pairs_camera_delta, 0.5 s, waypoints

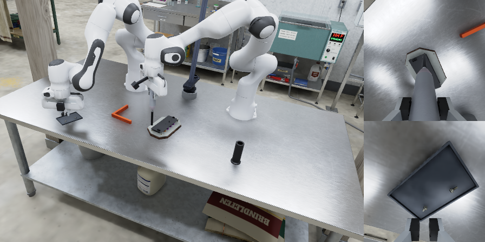R -612 -39 1435, -9 84 53, 99 4 10, 12. L -140 -127 1316, -9 84 53, -56 -49 67, 32. Camera 842, 8 -84 -54

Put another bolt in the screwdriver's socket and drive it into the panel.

R: position x=+0 y=+11 z=+7 rotation rx=+0.0 ry=+0.5 rz=+0.3 | L: position x=+1 y=+3 z=+3 grip=-32
